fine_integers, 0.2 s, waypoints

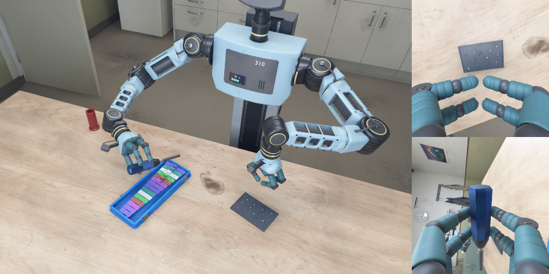R 563 -187 213, 46 87 -17, 8 -23 -97, 23, tips 19 -19 130, 19 20 131, -19 20 131, -19 -19 130. L 420 178 166, 0 0 -100, -41 -91 0, 5, tips 19 11 109, 19 -10 109, -19 -10 109, -19 10 109. Base. Camera 1144 276 987, -68 -29 -67, -42 91 3
56316,-18704,21269,-17485,2689,-4878,2267,1860,-1904,12971,1857,1982,13084,-1857,1982,13055,-1857,-1915,13048,42036,17824,16601,30681,-6597,-21,481,1855,1067,10904,1857,-1035,10865,-1857,-1045,10908,-1857,1012,10869,0,0,0

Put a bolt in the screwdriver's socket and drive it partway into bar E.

55392,-17132,20943,-16416,3711,-3182,794,1861,576,11710,1857,-1827,10740,-1857,-1733,10808,-1857,1854,10720,42013,17825,16607,30670,-6591,-32,466,1854,1014,10920,1857,-1081,10920,-1857,-1071,10926,-1857,1050,10927,-4,3,-1
